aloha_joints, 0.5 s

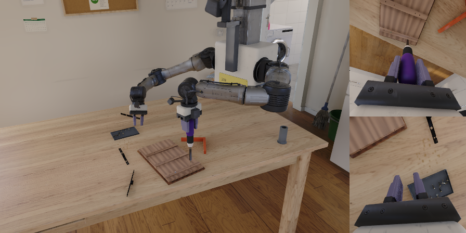R joints 56 49 -61 99 72 -65 -25, 580 -237 84, 32 37 -87, 90 -41 15, 28. L joints 94 38 -89 95 93 -93 -32, 557 189 223, 1 1 -100, -100 -3 -1, 35. Torso joints 418. Base. Camera 1201 984 763, -52 -73 -43, -80 60 -4
[1.643, 0.670, -1.562, 1.657, 1.628, -1.625, -0.556, 0.37, 0.975, 0.863, -1.068, 1.725, 1.262, -1.143, -0.443, 0.29, 0.418, 0.000, 0.000, 0.000]

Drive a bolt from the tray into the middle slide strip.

[1.644, 0.669, -1.560, 1.655, 1.630, -1.627, -0.556, 0.02, 1.115, 0.781, -1.192, 1.529, 1.197, -1.442, -0.582, 0.29, 0.418, 0.000, 0.000, 0.000]
